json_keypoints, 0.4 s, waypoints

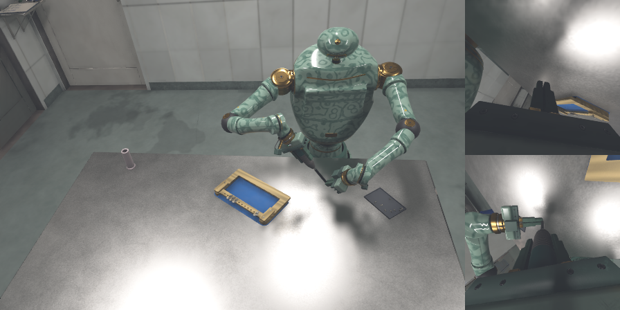R 475 -151 196, 12 57 -81, -30 -76 -57, 35. L 500 -49 69, -47 -50 -72, 85 -48 -22, 2. Base. Camera 1646 -252 1282, -74 -13 -66, -8 99 -11
{"right": {"points": [460.8, -218.9, 294.0, 483.8, -129.8, 212.2, 467.1, -172.0, 180.3]}, "left": {"points": [557.0, 11.1, 155.6, 509.5, -54.6, 66.5, 490.9, -44.0, 71.3]}, "base": [0.0, 0.0, 0.000]}

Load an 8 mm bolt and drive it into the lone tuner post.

{"right": {"points": [460.4, -218.6, 293.8, 482.2, -133.5, 208.9, 468.5, -168.1, 182.8]}, "left": {"points": [556.7, 10.8, 156.0, 514.6, -58.1, 65.4, 485.0, -41.2, 73.1]}, "base": [0.0, 0.1, 0.000]}
